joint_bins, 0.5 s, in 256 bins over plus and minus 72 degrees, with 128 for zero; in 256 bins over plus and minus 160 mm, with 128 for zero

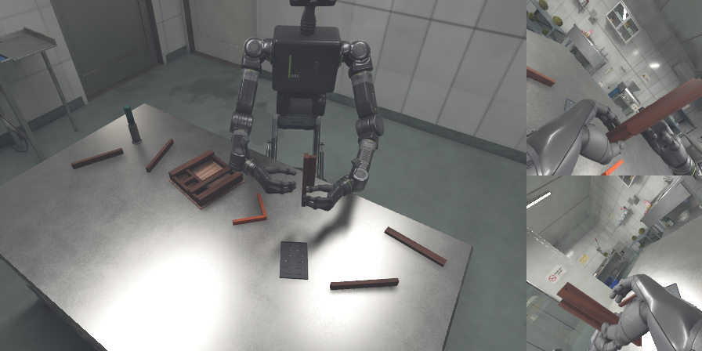R joints 45 8 -11 62 92 -48 17, 665 -48 235, 1 100 0, 100 -1 1, 44, tips 15 18 124, 24 76 125, 6 76 125, -10 40 66, -22 39 59. L joints 50 13 -38 49 130 -35 -7, 665 7 162, 0 -100 -1, -100 0 0, 22, tips 15 -29 124, 24 -66 125, 6 -66 125, -10 -43 56, -22 -42 51. Torso joints 279. Base. Camera 1542 -95 1059, -73 -4 -68, -6 100 1

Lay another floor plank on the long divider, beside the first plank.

128 122 130 125 130 131 121 117 128 128 128 128 128 128 128 128 128 128 128 128 128 128 128 128 128 128 128 128 128 128 18 128 128 128 128 128 128 128 128 128 128 128 128 128 128 128 128 128 128 128
